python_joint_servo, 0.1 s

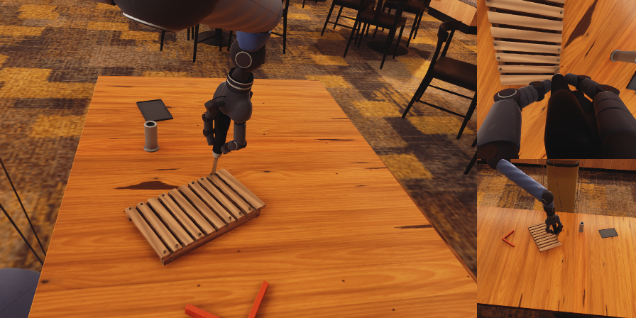R joints 80 22 -103 87 -67 1 36, 750 -3 159, -12 16 -98, -47 86 20, 16, tips 0 -18 174, 15 23 178, -15 17 177. Torso joints 906. Base. Camera 591 -812 708, 20 79 -58, 98 -18 10
arm.servo_j([1.392, 0.385, -1.803, 1.520, -1.173, 0.018, 0.620])
arm.gripper.move(0.016)
arm.move_thumb(0.000, -0.018, 0.174)
arm.move_index(0.015, 0.023, 0.178)
arm.move_middle(-0.015, 0.017, 0.177)
torso.move(0.906)
base.move(0.000, 0.000, 0.000)

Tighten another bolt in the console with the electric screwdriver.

arm.servo_j([1.421, 0.298, -1.844, 1.546, -1.251, -0.093, 0.735])
arm.gripper.move(0.001)
arm.move_thumb(0.000, -0.001, 0.166)
arm.move_index(0.015, 0.004, 0.171)
arm.move_middle(-0.015, 0.007, 0.173)
